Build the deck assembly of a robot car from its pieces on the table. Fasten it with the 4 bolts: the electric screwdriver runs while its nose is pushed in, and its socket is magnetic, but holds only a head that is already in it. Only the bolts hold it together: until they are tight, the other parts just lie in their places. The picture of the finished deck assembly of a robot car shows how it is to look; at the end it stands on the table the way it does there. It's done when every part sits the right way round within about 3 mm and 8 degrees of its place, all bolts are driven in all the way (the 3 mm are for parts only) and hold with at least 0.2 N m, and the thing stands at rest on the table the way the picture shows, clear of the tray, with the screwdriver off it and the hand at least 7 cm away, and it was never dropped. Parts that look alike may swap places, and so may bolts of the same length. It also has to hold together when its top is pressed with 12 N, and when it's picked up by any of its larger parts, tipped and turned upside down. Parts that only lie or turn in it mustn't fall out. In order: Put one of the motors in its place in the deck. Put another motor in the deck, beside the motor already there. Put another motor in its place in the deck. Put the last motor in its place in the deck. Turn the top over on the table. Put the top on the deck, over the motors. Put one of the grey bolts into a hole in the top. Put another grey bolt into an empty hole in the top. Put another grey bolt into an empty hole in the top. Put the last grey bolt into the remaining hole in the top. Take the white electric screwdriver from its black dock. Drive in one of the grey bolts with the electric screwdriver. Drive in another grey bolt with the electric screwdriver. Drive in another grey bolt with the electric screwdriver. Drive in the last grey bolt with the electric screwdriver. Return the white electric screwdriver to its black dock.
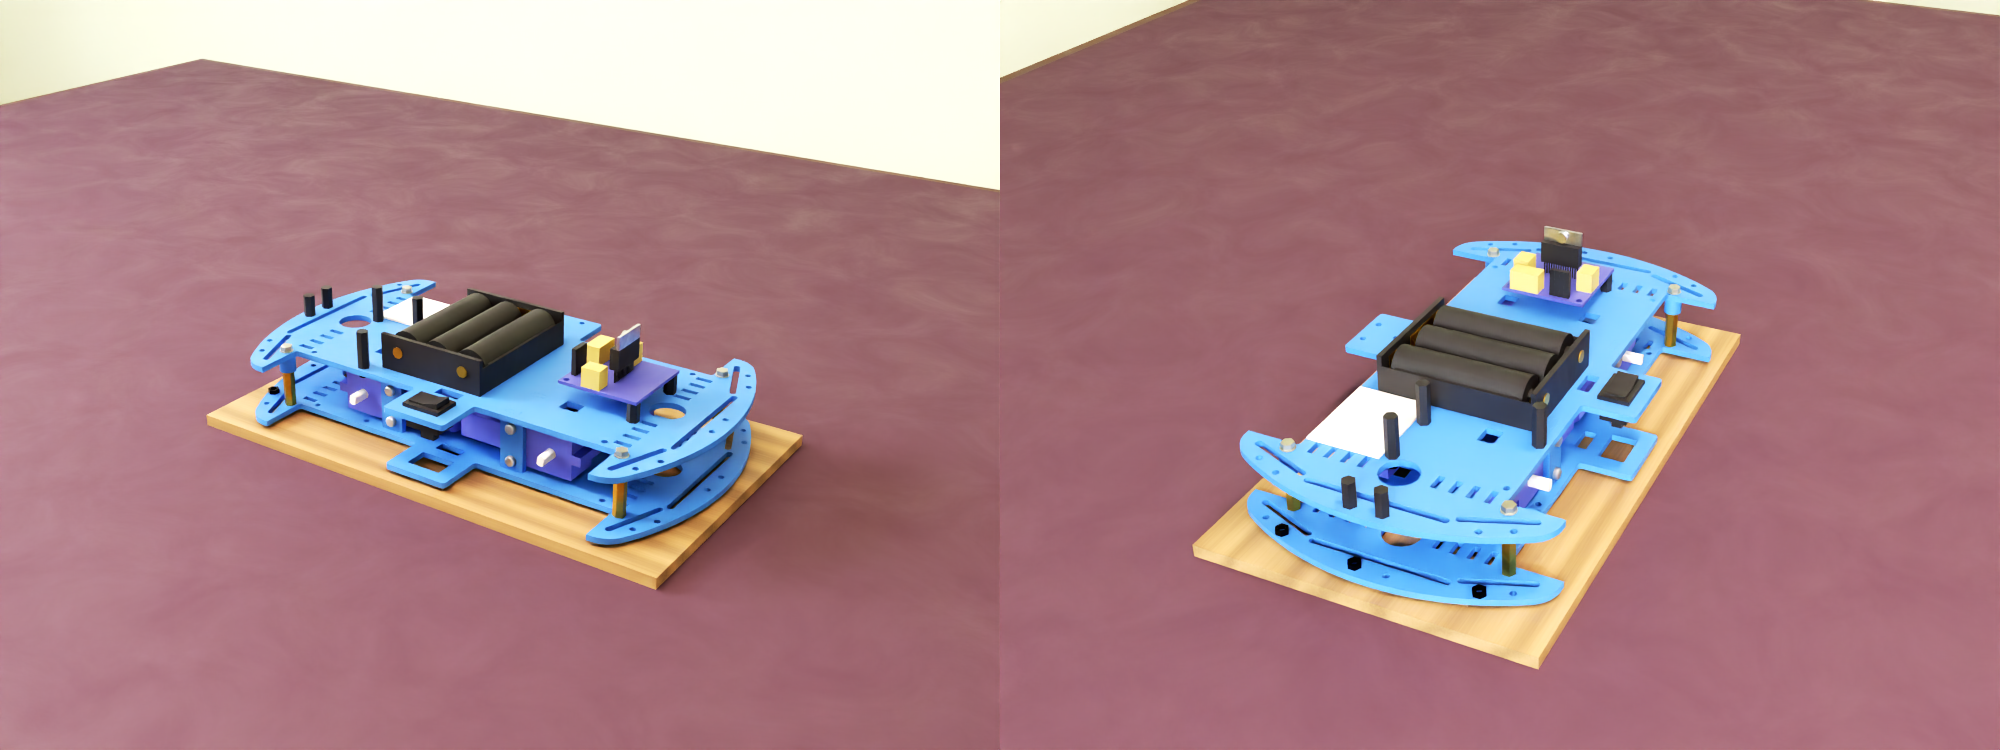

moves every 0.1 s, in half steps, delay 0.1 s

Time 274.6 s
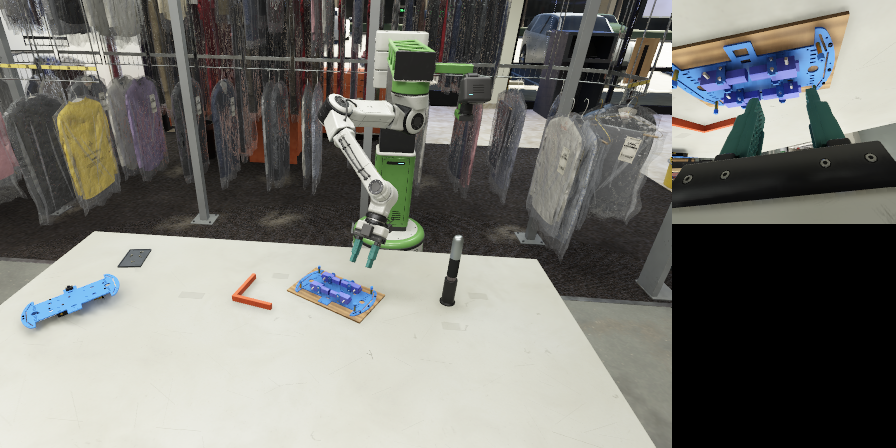C527 R523677525468583453583501444046e502577603

B505478500
B506472500
B508466500
B509461499
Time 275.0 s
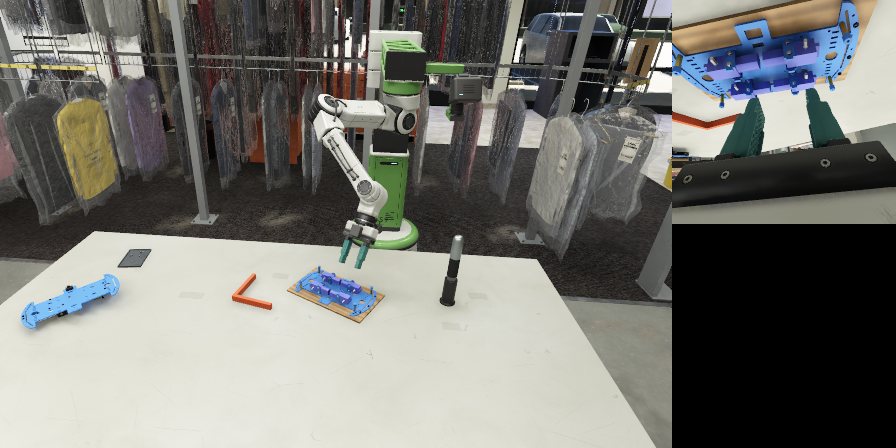C527 R513677523468582453583501444046e489577601

B510456499
B510451500
B511446500
B513442499
